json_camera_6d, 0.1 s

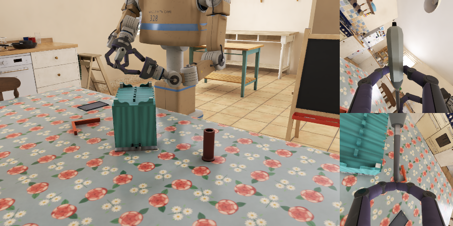R -257 -204 1275, -31 93 -22, -90 -36 -25, 0, tips 0 -7 130, 0 6 130. L -200 -224 1132, -91 -34 -23, 29 -93 22, 23, tips 0 20 145, 0 -20 146. Base. Camera 494, -1 -94 -33
{"right": {"position": [-0.257, -0.204, 1.275], "rotation": [0.306, -0.118, -0.945, -0.901, -0.358, -0.247], "gripper": 0.000, "thumb": [0.000, -0.007, 0.130], "index": [0.000, 0.006, 0.130]}, "left": {"position": [-0.200, -0.224, 1.132], "rotation": [0.286, -0.137, -0.948, 0.291, -0.931, 0.222], "gripper": 0.023, "thumb": [0.000, 0.020, 0.145], "index": [0.000, -0.020, 0.146]}, "base": [0.000, 0.000, 0.000]}

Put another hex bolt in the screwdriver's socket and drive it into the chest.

{"right": {"position": [-0.256, -0.204, 1.274], "rotation": [0.307, -0.121, -0.944, -0.901, -0.357, -0.247], "gripper": 0.000, "thumb": [0.000, -0.003, 0.128], "index": [0.000, -0.002, 0.124]}, "left": {"position": [-0.201, -0.224, 1.135], "rotation": [0.284, -0.136, -0.949, 0.291, -0.931, 0.221], "gripper": 0.008, "thumb": [0.000, -0.006, 0.132], "index": [0.000, 0.018, 0.125]}, "base": [0.000, 0.000, 0.000]}
